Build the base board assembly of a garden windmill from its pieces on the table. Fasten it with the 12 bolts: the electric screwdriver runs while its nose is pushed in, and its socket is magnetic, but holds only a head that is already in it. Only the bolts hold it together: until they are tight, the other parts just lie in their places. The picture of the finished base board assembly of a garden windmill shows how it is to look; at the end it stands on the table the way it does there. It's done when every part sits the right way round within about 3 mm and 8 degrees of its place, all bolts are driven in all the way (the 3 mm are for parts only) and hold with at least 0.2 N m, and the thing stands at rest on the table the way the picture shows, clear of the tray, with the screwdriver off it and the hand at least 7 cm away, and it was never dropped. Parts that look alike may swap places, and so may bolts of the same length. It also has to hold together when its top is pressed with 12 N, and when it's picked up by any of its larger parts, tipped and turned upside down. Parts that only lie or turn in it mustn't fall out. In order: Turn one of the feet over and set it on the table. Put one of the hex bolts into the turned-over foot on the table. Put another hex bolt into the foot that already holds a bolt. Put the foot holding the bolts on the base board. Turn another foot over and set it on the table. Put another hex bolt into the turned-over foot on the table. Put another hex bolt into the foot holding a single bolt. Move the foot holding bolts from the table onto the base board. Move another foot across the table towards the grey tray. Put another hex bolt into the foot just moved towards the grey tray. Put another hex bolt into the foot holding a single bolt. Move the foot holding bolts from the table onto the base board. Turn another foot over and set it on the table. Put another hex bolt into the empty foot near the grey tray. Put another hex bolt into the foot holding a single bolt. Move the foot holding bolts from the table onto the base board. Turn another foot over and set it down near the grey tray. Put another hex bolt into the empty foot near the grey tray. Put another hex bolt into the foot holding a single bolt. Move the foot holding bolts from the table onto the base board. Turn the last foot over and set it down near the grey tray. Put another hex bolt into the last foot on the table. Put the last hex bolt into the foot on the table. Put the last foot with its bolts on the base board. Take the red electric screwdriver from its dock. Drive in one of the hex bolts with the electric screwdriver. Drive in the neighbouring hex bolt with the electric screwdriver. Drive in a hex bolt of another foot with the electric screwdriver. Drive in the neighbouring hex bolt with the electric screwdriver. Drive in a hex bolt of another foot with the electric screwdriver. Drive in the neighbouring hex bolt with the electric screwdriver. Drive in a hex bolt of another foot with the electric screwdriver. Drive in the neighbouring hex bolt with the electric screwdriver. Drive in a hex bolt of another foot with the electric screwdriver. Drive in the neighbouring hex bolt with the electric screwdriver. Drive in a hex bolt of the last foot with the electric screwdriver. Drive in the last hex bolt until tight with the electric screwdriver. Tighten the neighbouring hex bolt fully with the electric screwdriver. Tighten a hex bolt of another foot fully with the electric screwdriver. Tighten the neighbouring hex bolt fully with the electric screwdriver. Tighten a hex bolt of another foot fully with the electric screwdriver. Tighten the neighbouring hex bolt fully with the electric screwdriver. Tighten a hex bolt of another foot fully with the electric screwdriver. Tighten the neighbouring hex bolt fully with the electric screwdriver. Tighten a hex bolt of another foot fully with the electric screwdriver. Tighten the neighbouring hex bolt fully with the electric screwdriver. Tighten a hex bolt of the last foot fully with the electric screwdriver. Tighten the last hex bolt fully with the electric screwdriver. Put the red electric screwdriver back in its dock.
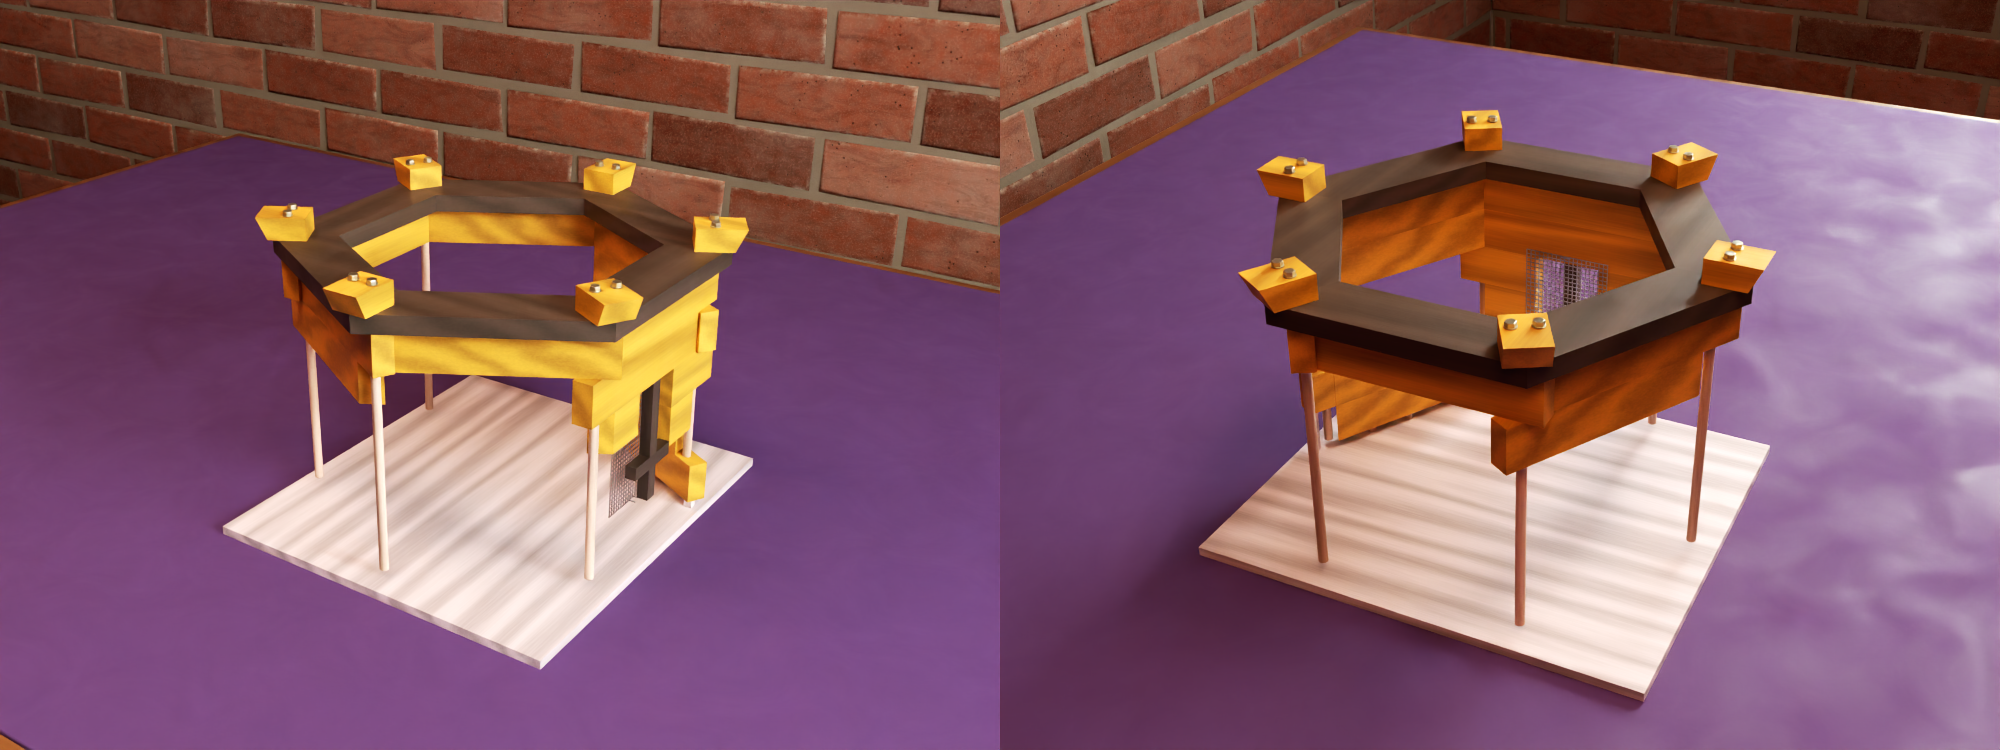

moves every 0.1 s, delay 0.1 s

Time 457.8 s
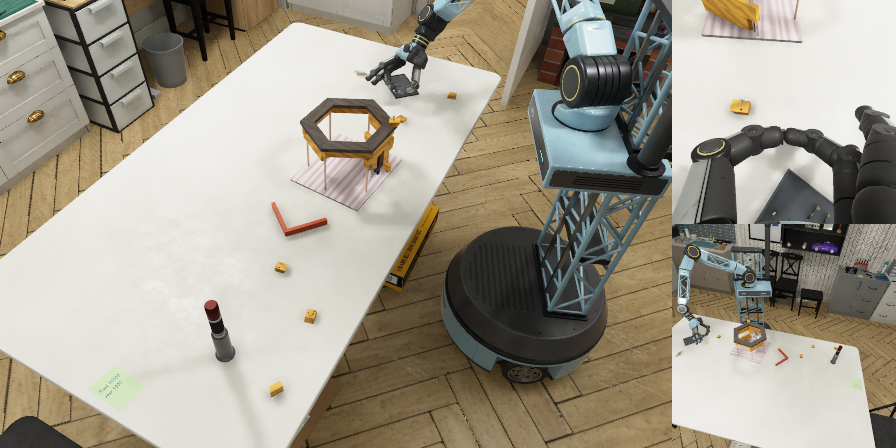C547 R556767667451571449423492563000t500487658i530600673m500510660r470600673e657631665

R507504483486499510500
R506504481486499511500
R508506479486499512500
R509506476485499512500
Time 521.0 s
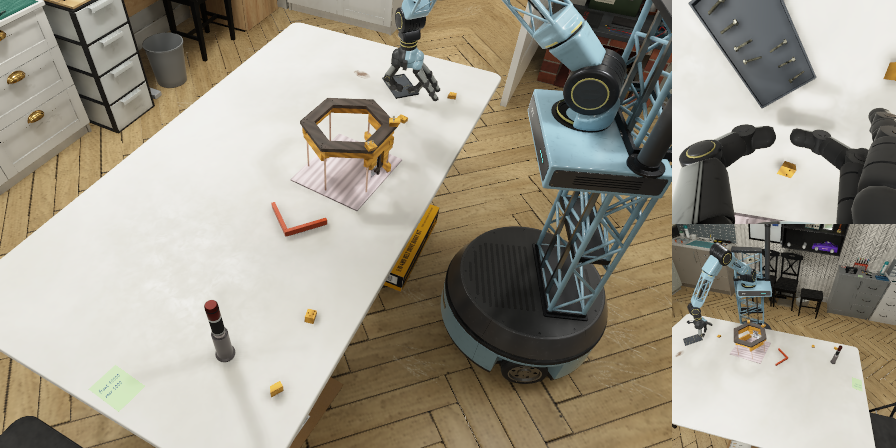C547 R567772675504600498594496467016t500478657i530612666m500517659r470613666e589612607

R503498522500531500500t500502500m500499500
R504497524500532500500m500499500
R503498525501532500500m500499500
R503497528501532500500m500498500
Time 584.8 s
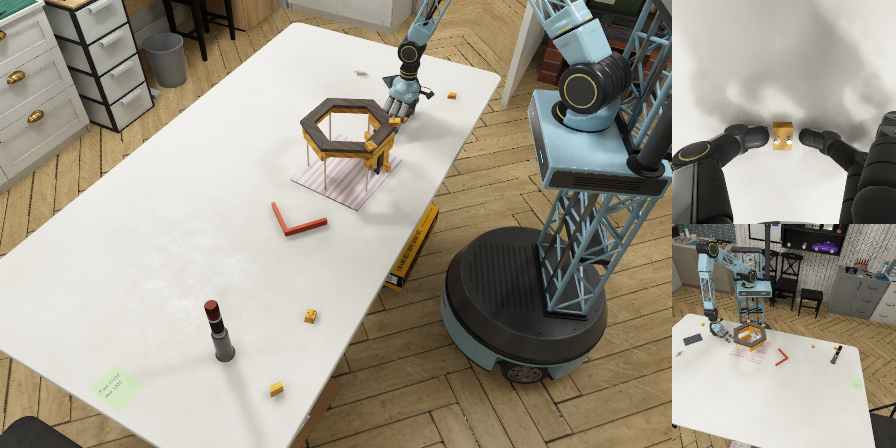C547 R562784644497600496439495421035t500470657i530624658m500528660r470624657e611610629

R500502499t500504501m500495500
Rm500495500
Rt500502501m500495500
Rt500503500m500495500
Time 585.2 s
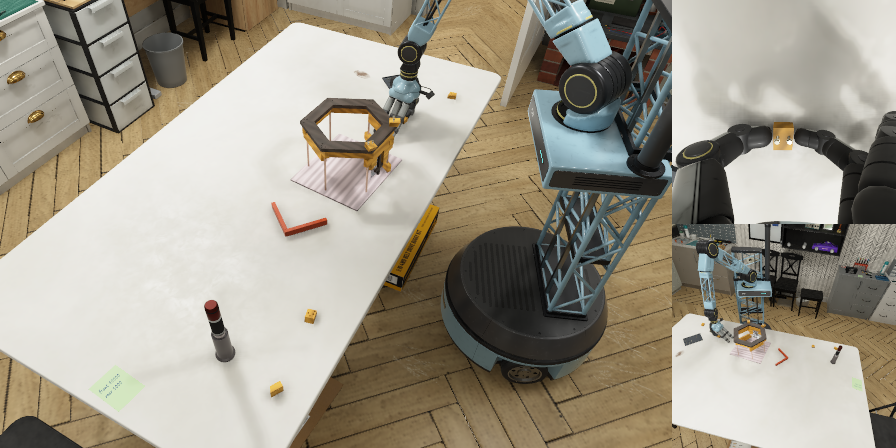C547 R562784644497600496439495421025t500473658i530624658m500522660r470624657e611610629

Rt500504500m500495500
Rt500499500m500499499
Rt500501500i500499501m500496498r500498502
Rt500502499i500494505m500494496r500493506
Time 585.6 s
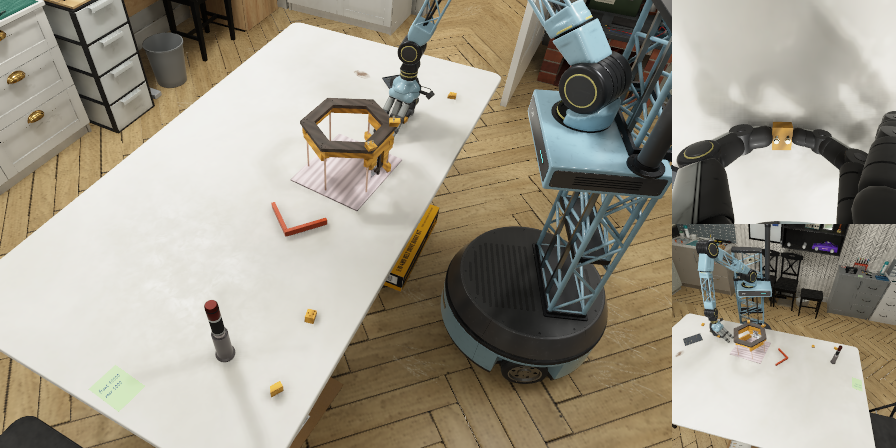C547 R562784644497600496439495421021t500475658i530624658m500519661r470624657e611610629

Ri500490508
Rt500504499r500492506
Ri500492506m500494498r500492506
Ri500492505r500492506
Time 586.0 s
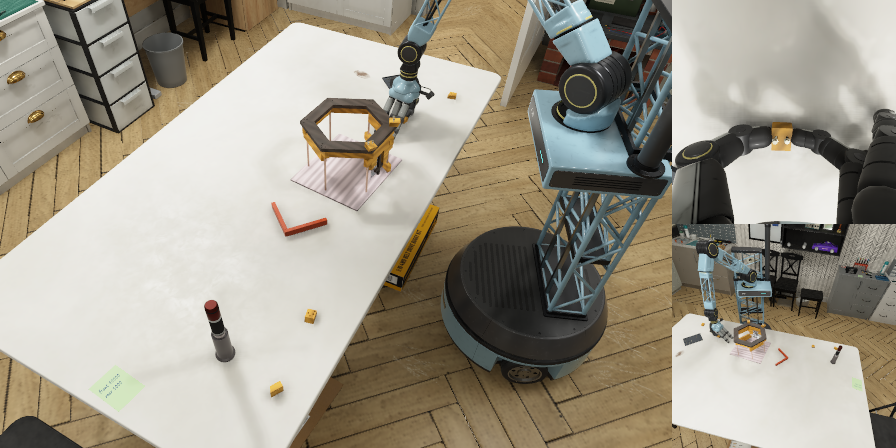C547 R562784644497600496439495421020t500475657i530616664m500518659r470617663e610610629

Ri500492505r500492505
Ri500492505r500492505
Ri500492505r500492505
Ri500492505r500492505
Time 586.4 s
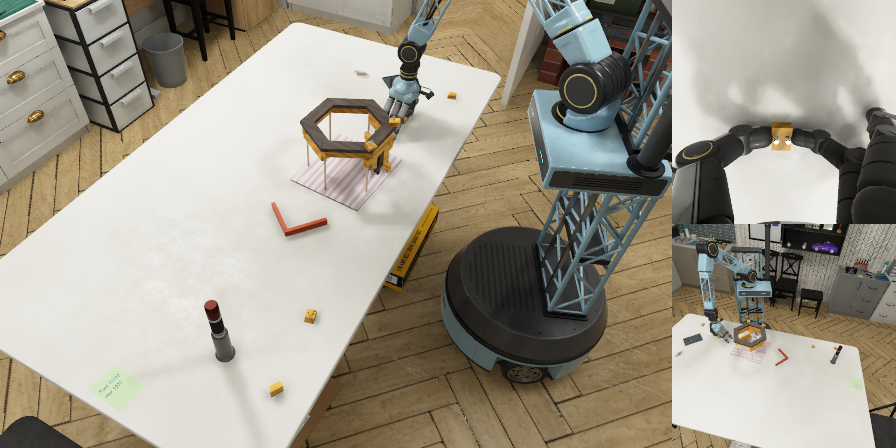C547 R562784643497600495439494421019t500475657i530610668m500517660r470610668e611610630

R501502501501500500500i500492505r500492505
Ri500492505r500492505
Ri500492505r500492505
hold
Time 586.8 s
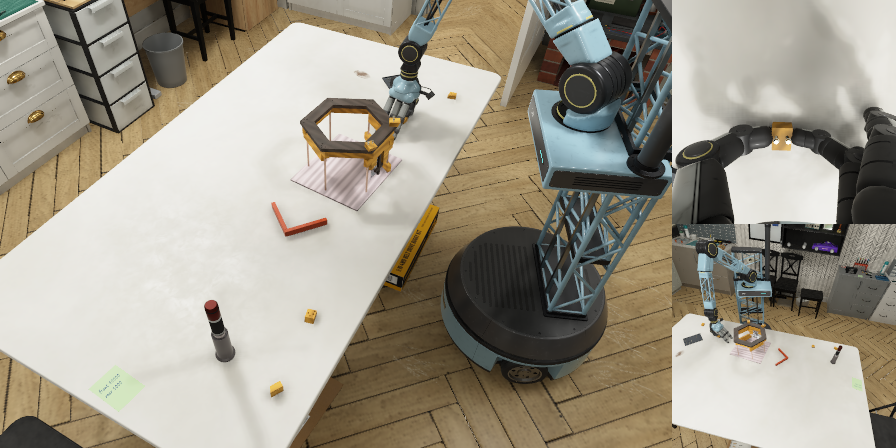C547 R562784643496600495439494421019t500475657i530608669m500518660r470608670e612610630

hold
Rr500494504
Ri500493504
Rr500495503
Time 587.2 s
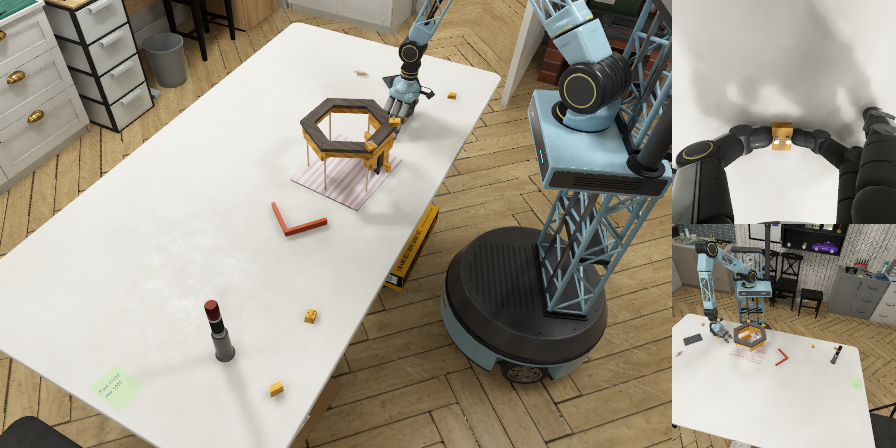C547 R562784644496600495439493421019t500475657i530608670m500518660r470608670e612610631

Rr500497502
hold
hold
Rr500498501
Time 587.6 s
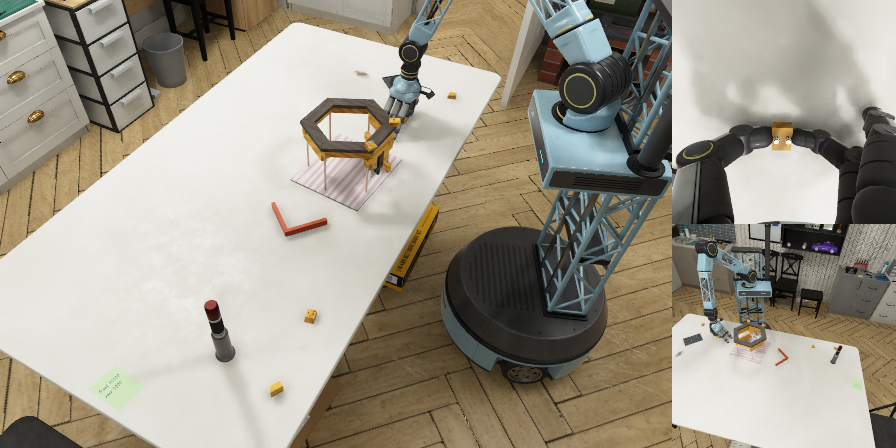C547 R562784644495600495439493421019t500475657i530608670m500518660r470608670e612610631

hold
hold
Rr500495503
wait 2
Rr500495503
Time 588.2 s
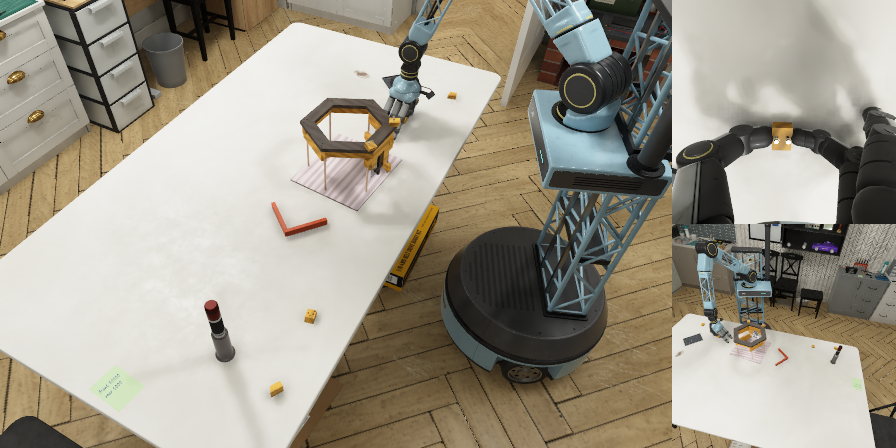C547 R562784644496600495439493421019t500475657i530608670m500518660r470608670e612610631

R501500500
R501494500
R501486500i500493504r500495503
R500475500501501499500i500495503r500496502
R500466500i500496502
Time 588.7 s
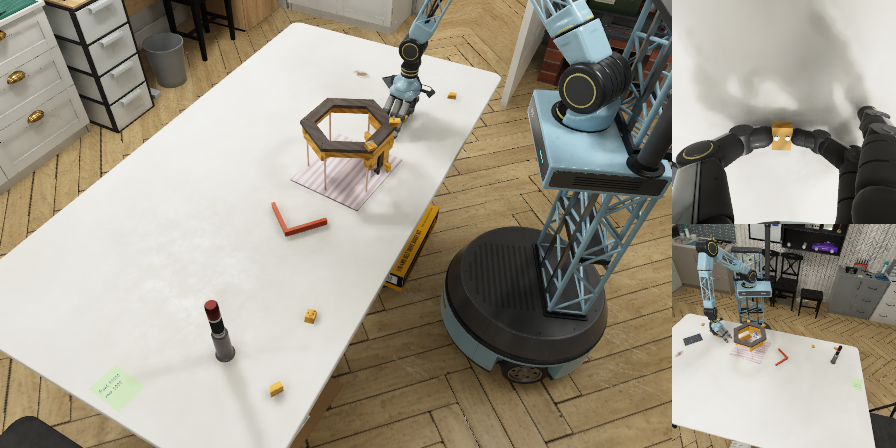C547 R562781644496600495439494421019t500475657i530602673m500518660r470604672e613608629

R501461501500502499500r500497501
R501458502500503499500r500497501
R500456502500504500500i500498500r500496502
R500455501500505500500r500496502
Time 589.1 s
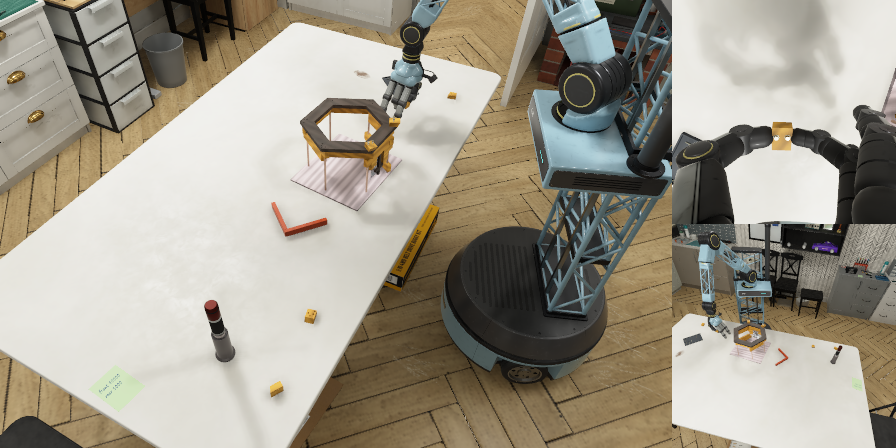C547 R563765644497600496437495423019t500475657i530598675m500518660r470600674e621598623

R498456500500505500500i500498501r500496502
R497457500499505499500t500504499i500498501m500493497
R496458498499505499500t500504499
R495460497499505499500
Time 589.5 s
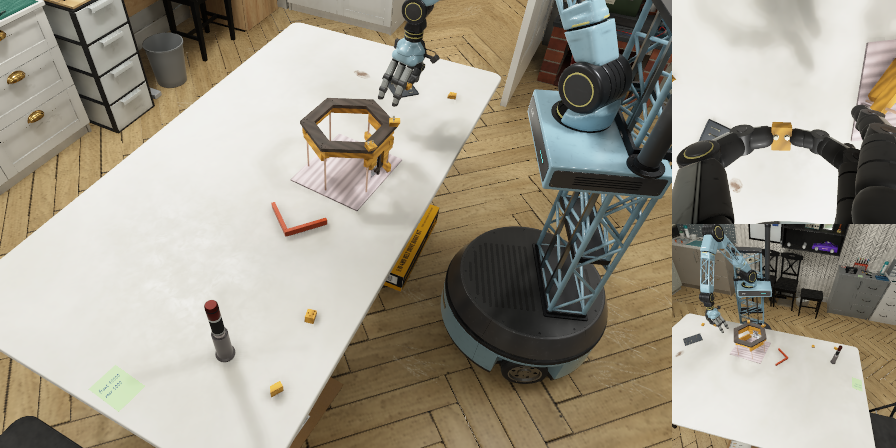C547 R562747644496600497431495427017t500476657i530596676m500516659r470596676e630587614

R490461495500505500500
R484463492500506500500
R477468487500506500500
R471474483499506499500
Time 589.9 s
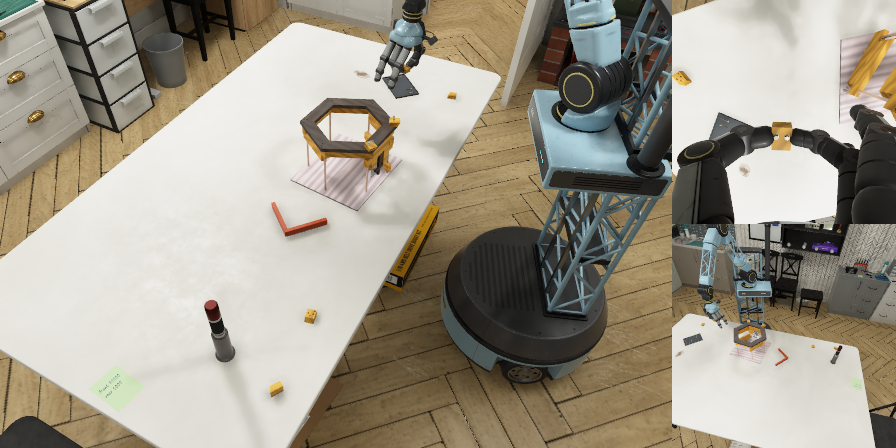C547 R558730642496600497426495433017t500476657i530595676m500516660r470595676e635581605

R467481481499505499500
R465488480500506500500m500494498
R463495479500506500500
R461500479500506500500
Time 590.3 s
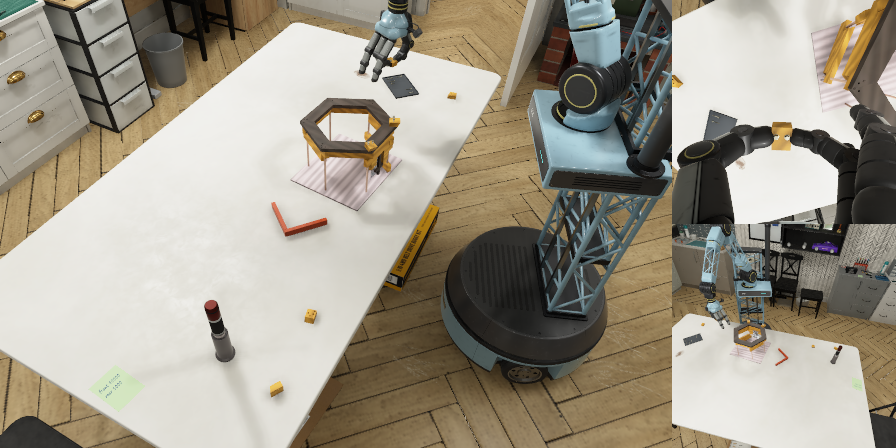C547 R545721635496600497420495440017t500476657i530595676m500516660r470595676e630580600

R461504480500505500500
R462505480500505500500
R463504480500505501500
R462503479500505501500
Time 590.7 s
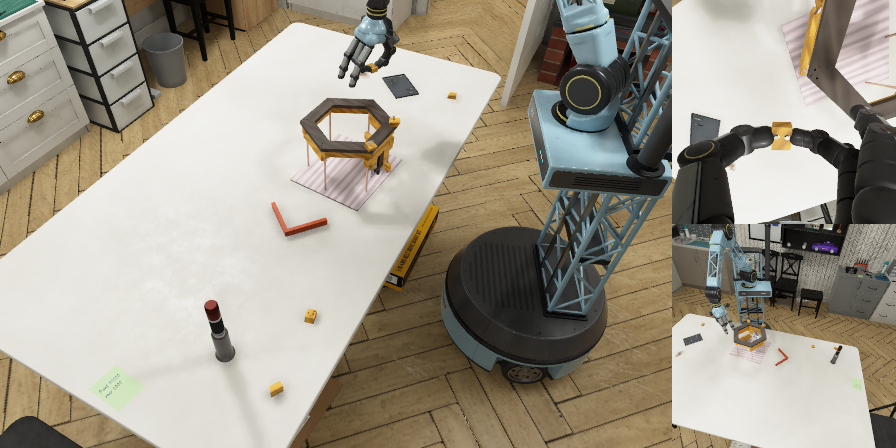C547 R528722626497600497416496447016t500476658i530595676m500516660r470595676e619584599

R462502478500504501500
R462502478500504501500
R463504478500504500500
R464506479500504500500
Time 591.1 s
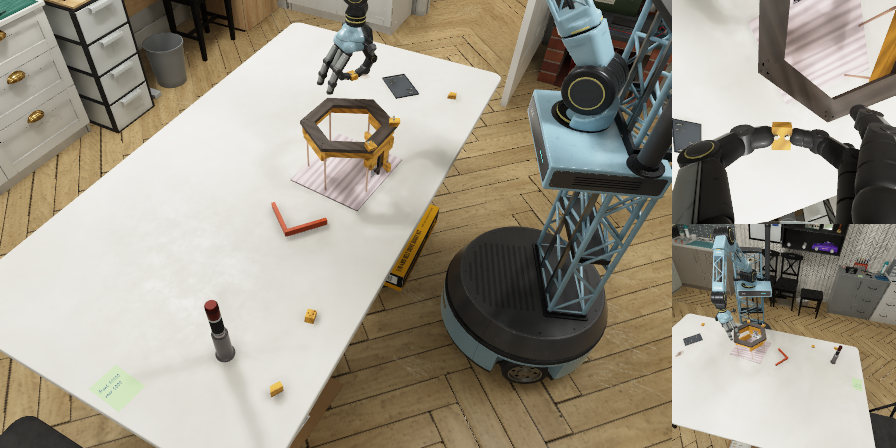C547 R512723618496600497412495452016t500476658i530595676m500516660r470595676e609590597

R466510480500503501500
R470511483500502501500
R480512489
R490511495
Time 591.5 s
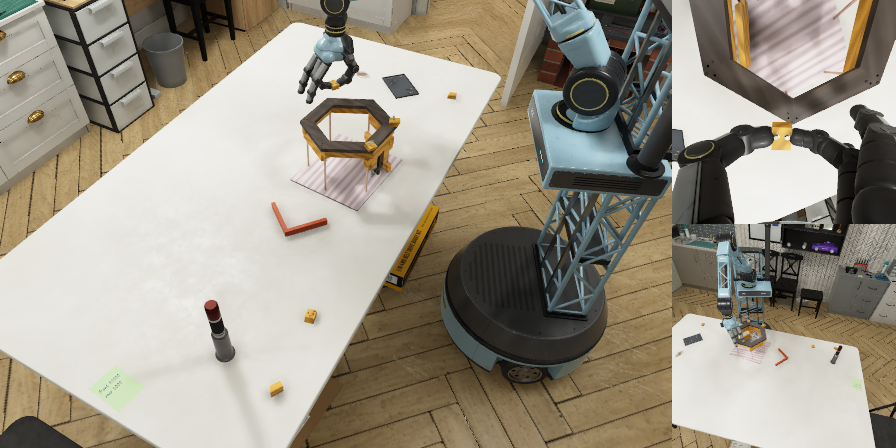C547 R498727609497600497410496457016t500476658i530595676m500516660r470595676e597597595

R498507498
hold
hold
hold
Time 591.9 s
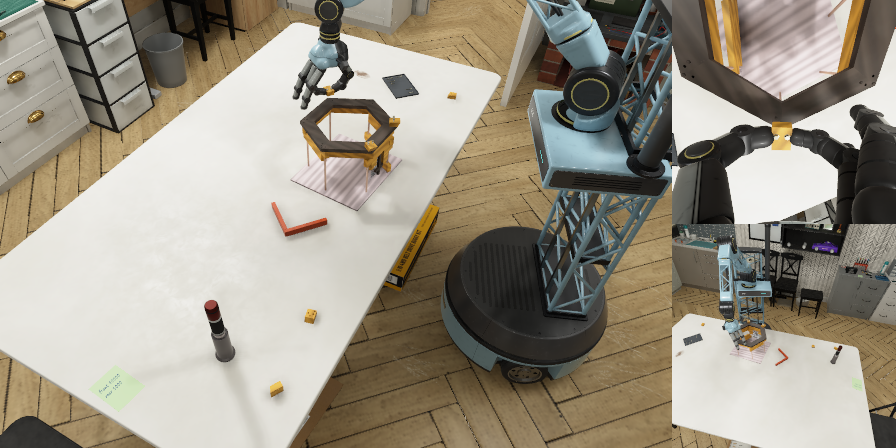C547 R495730608496600497410495457016t500476658i530595676m500516660r470595676e595599595

hold
R500500500
hold
hold
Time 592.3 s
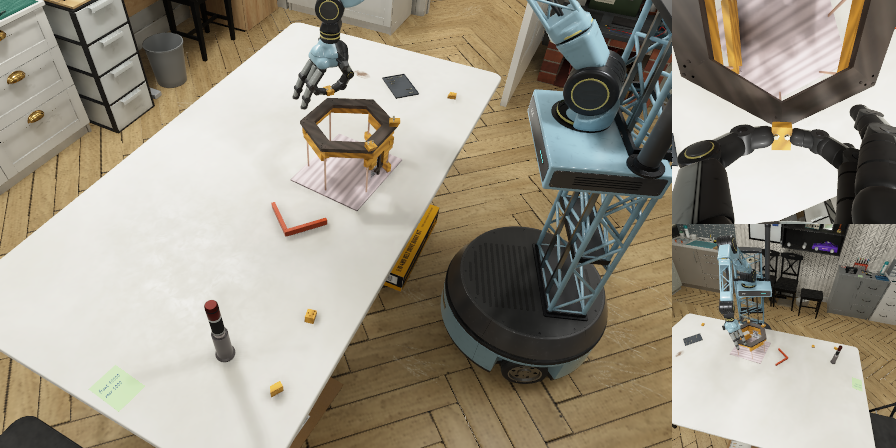C547 R495730608496600497410495457016t500476658i530595676m500516660r470595676e595599595

hold
R500502500499500500500
R499506500
R499510500498499499500
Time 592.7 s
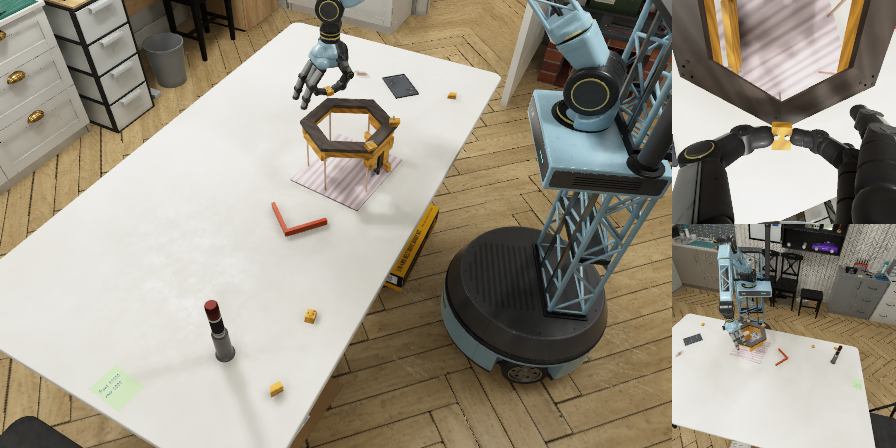C547 R495731608496600496410495457016t500476658i530595676m500516660r470595676e594600595

R499510500
R499508500
R500505500
R500504499t500505498
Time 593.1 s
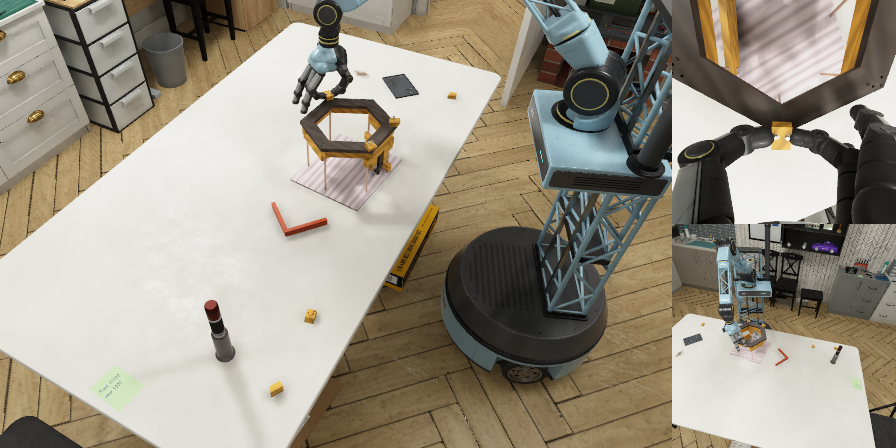C547 R495734608497600495410495456016t500476658i530595676m500516660r470595676e593602597

R501503500t500504499m500493497
R500502500
R500502500t500504499
Rt500505498
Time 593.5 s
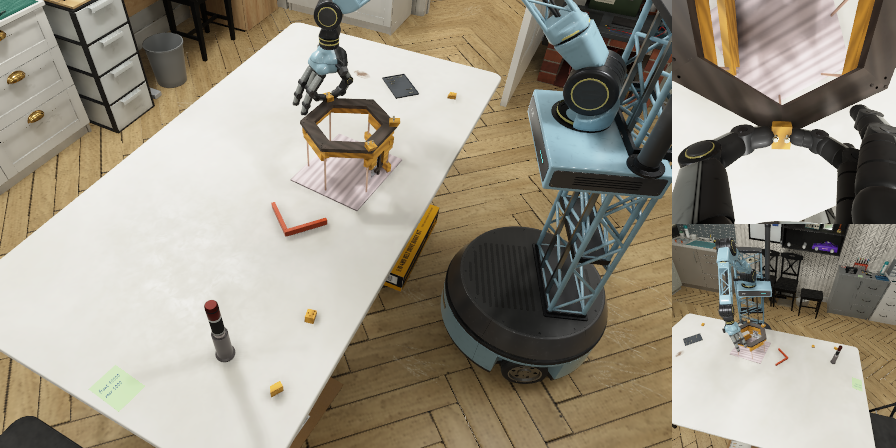C547 R495735608497600495410495456017t500476658i530595676m500516660r470595676e592602597

hold
hold
hold
hold
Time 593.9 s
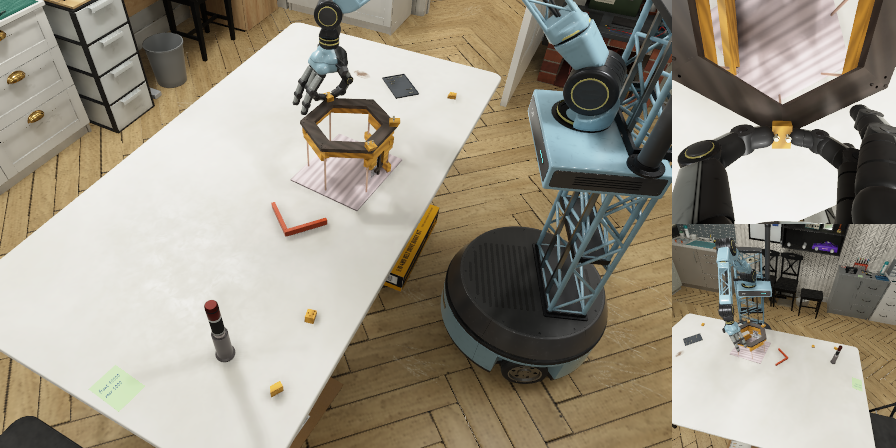C547 R495735608497600495410495456016t500476658i530595676m500516660r470595676e593602597

hold
hold
hold
Rt500502499i500509496m500498498r500508495
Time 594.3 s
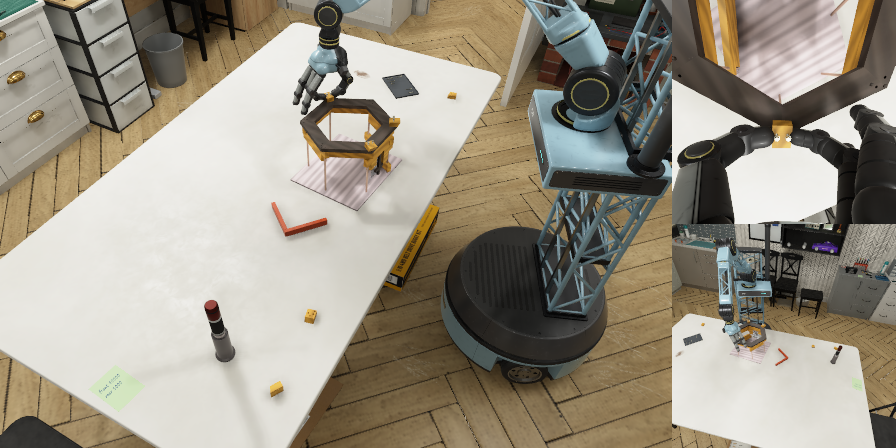C547 R495735608497600495410495456017t500476657i530595676m500516660r470595676e593602597

Rt500497501i500520489m500506500r500517491
Rt500494501i500519489m500511500r500527482
Ri500516489r500522484
Rt500496500i500512490r500511491
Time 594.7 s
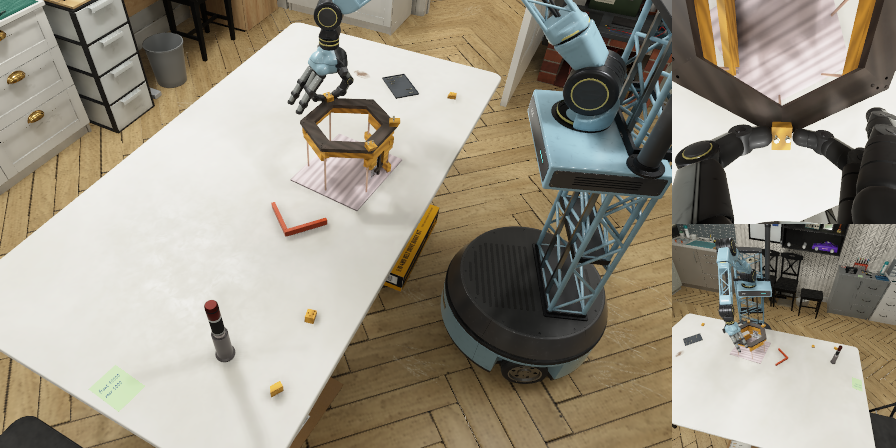C547 R495736608497600495410495456027t500473658i530613667m500523660r470616664e592602597

Ri500510491r500506495
hold
hold
hold
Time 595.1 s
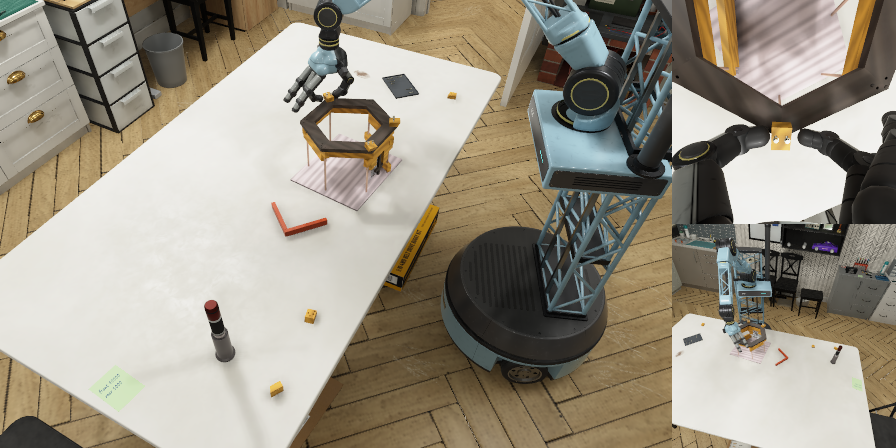C547 R495736608497600495410495456033t500470658i530624657m500527660r470625657e592602597

Ri500501500
hold
hold
hold
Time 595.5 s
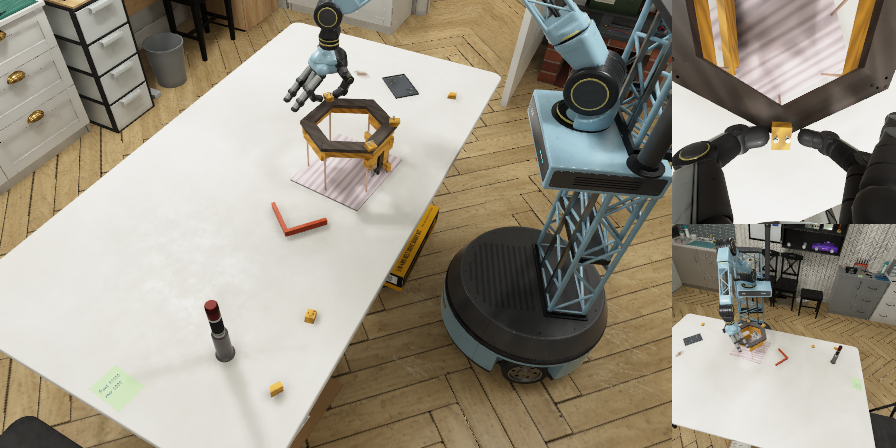C547 R495736608497600495410495456034t500470658i530626656m500527660r470625657e592602597

hold
hold
hold
hold
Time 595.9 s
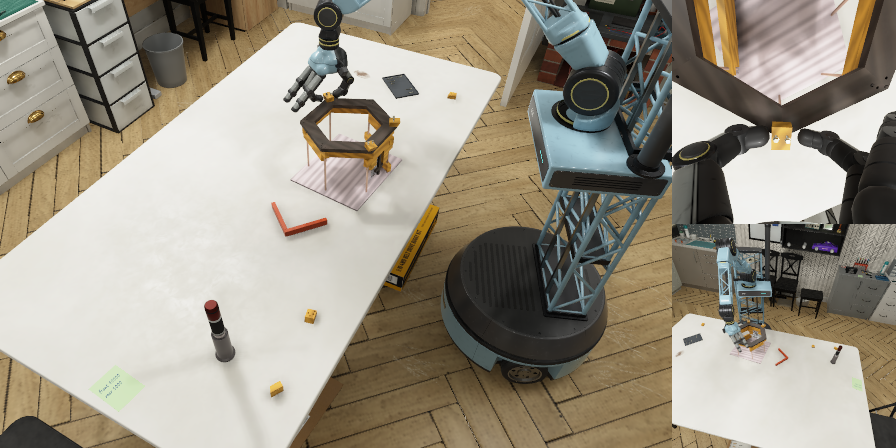C547 R495736608497600495410495456034t500470658i530625657m500527660r470625657e592602597

hold
hold
hold
hold
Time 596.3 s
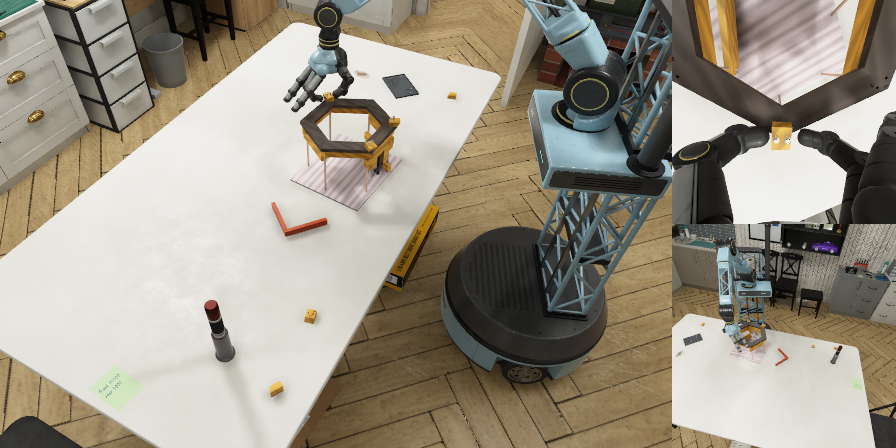C547 R495736608497600495410495456034t500470658i530625657m500527660r470625657e592602597

hold
hold
hold
hold
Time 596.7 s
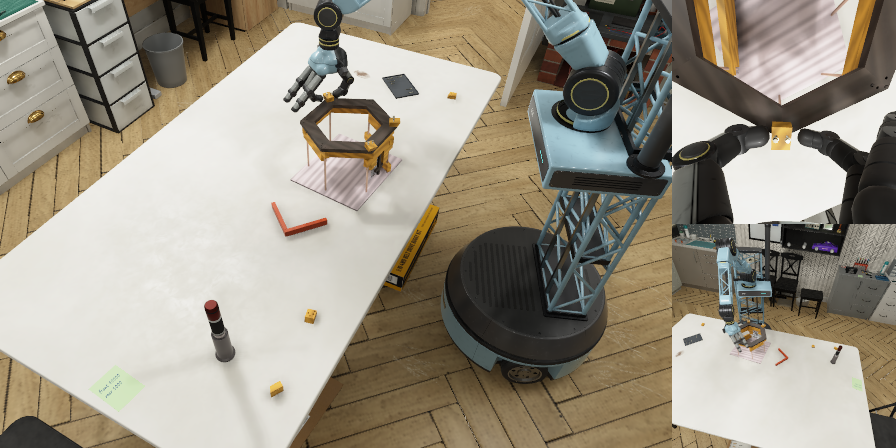C547 R495736608497600495410495456034t500470658i530625657m500527660r470625657e592602597

hold
hold
hold
hold
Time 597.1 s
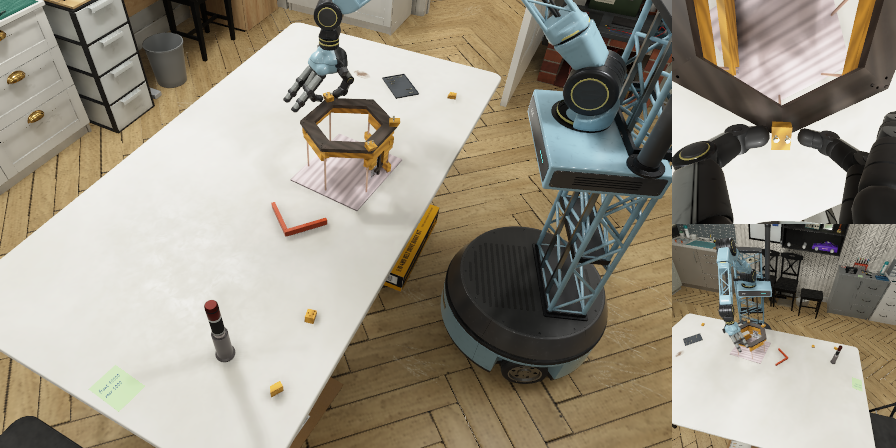C547 R495736608497600495410495456034t500470658i530625657m500527660r470625657e592602597

hold
hold
hold
hold
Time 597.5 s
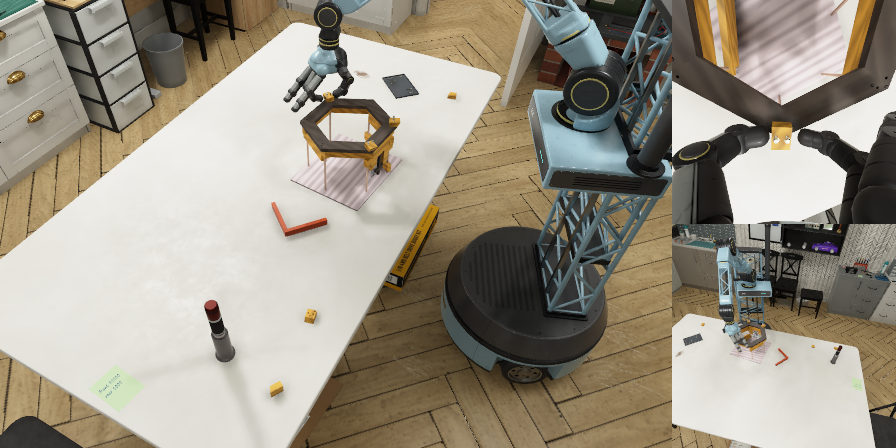C547 R495736608497600495410495456034t500470658i530625657m500527660r470625657e592602597

hold
hold
hold
hold
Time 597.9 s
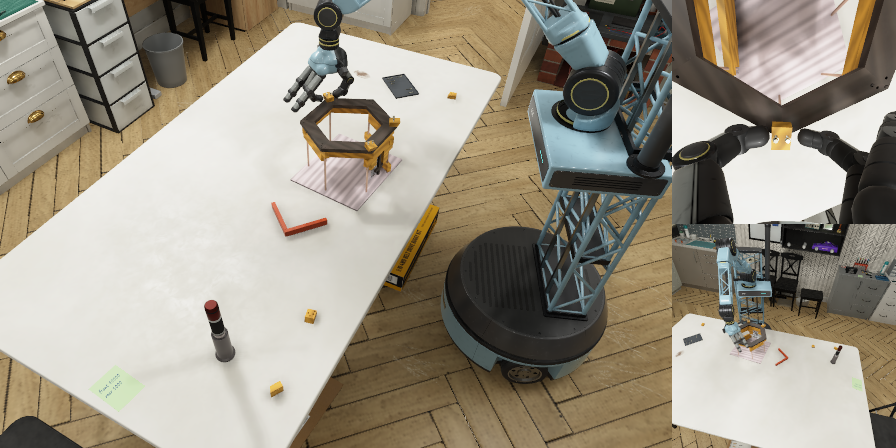C547 R495736608497600495410495456034t500470658i530625657m500527660r470625657e592602597

hold
hold
hold
hold
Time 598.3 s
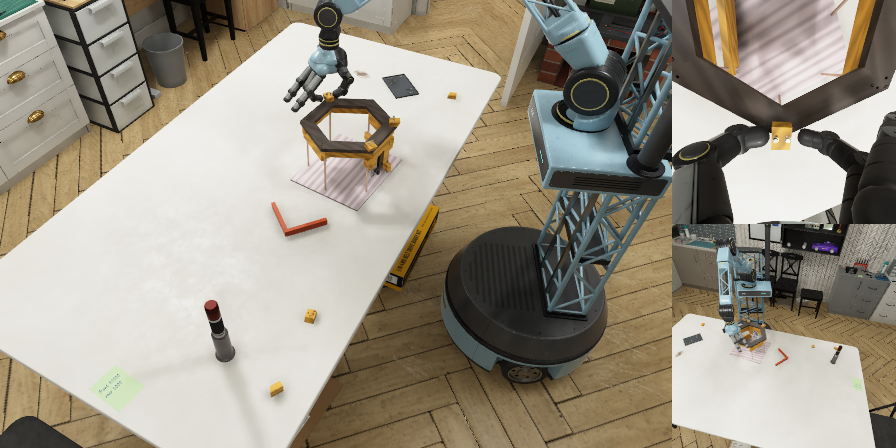C547 R495736608497600495410495456034t500470658i530625657m500527660r470625657e592602597

hold
hold
hold
hold
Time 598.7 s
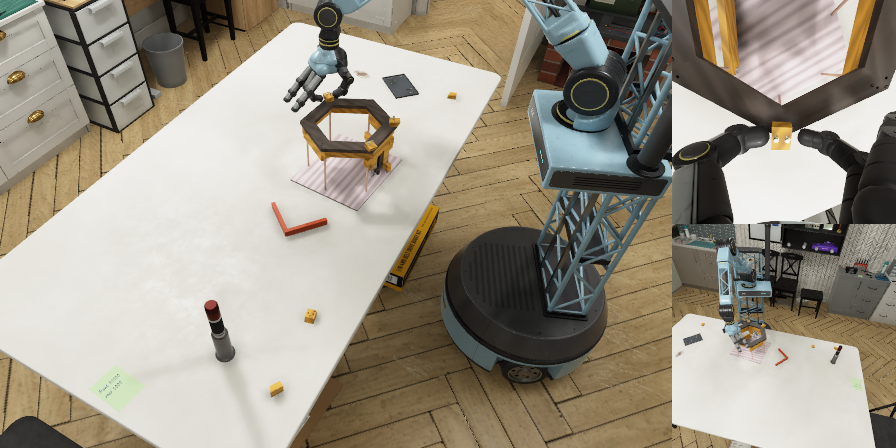C547 R495736608497600495410495456034t500470658i530625657m500527660r470625657e592602597

hold
hold
hold
hold
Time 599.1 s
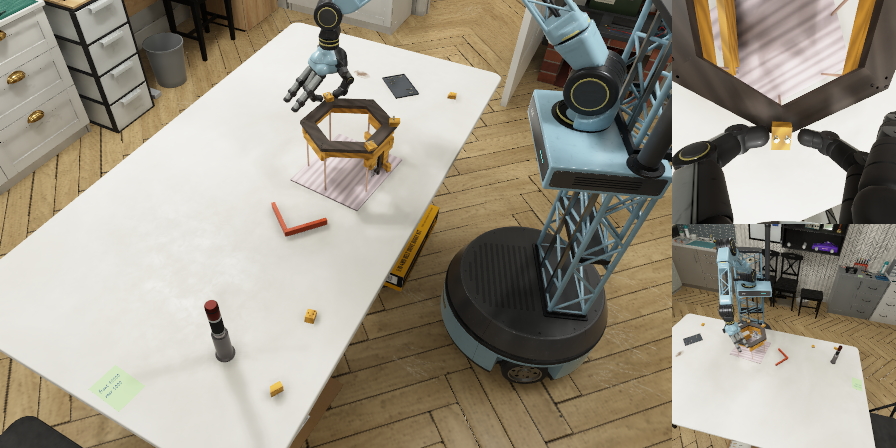C547 R495736608497600495410495456034t500470658i530625657m500527660r470625657e592602597

hold
hold
hold
hold
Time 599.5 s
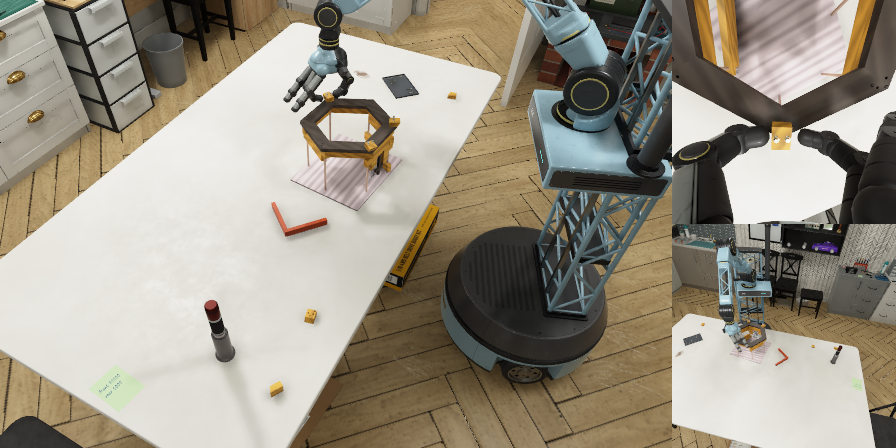C547 R495736608497600495410495456034t500470658i530625657m500527660r470625657e592602597

hold
hold
hold
hold
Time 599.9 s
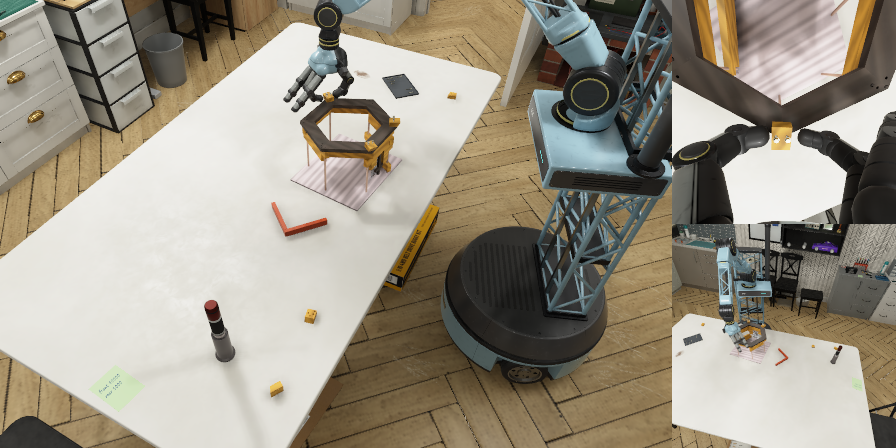C547 R495736608497600495410495456034t500470658i530625657m500527660r470625657e592602597

hold
hold
hold
hold
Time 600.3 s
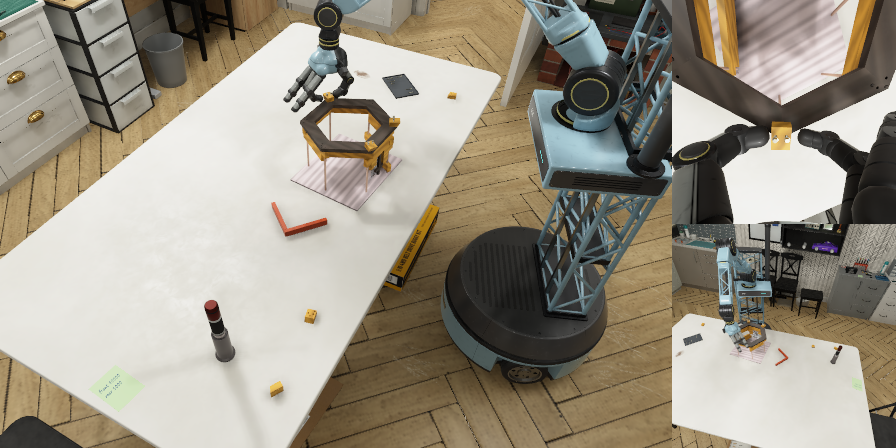C547 R495736608497600495410495456034t500470658i530625657m500527660r470625657e592602597

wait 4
R500498500t500499500m500501500
R500492500
R501484500
R503473501500502500500m500501500
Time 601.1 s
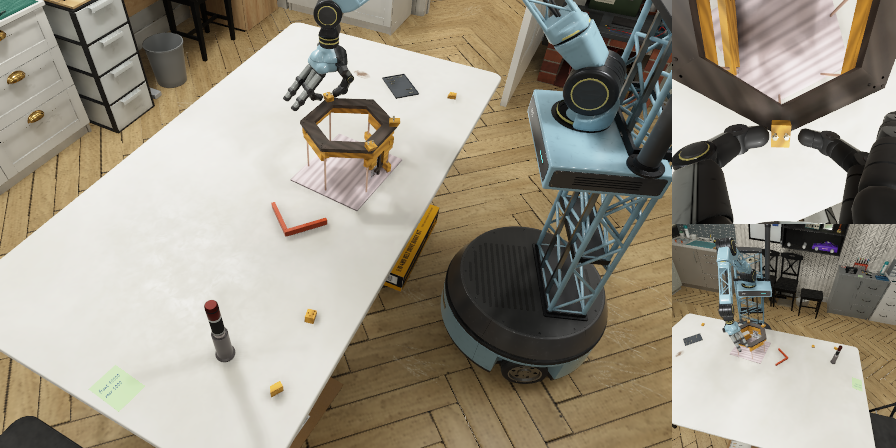C547 R495734608497600495410495456035t500470658i530625657m500528660r470625657e593602597

R507466505500504500500
R518468515500505500500
R530476525500507500500
R538489533500508500500
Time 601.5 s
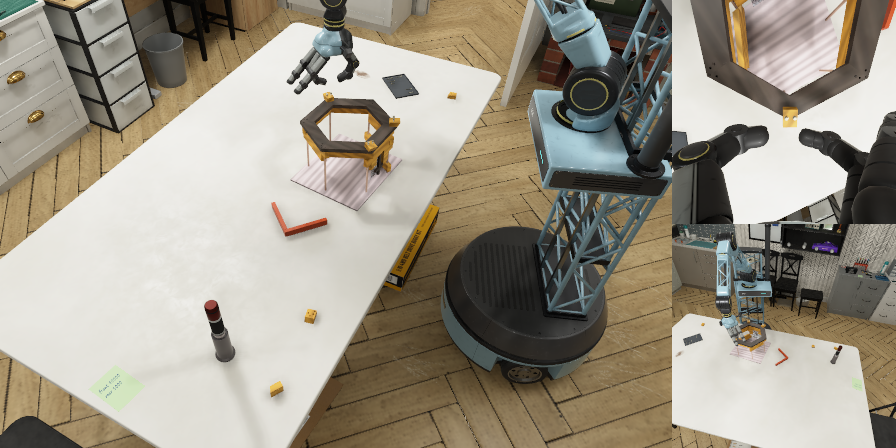C547 R500721612496600496408495461036t500469658i530625657m500528660r470625657e600595595

R541501534500509499500
R542510534500510499500
R542514533500511500500
R542516532500511500500
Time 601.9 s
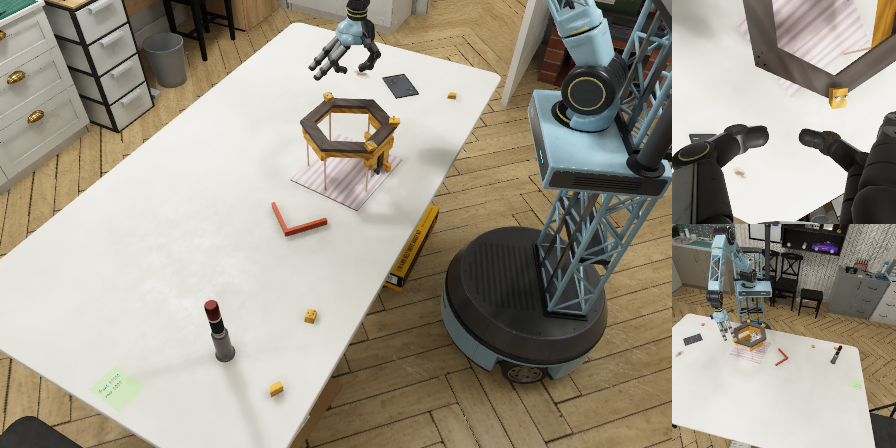C547 R520723628495600496403494476036t500469658i530625657m500529660r470625657e613588598

R541517532500511499500
R539517533501512499500
R540516535501512500500
R540515535501512500500
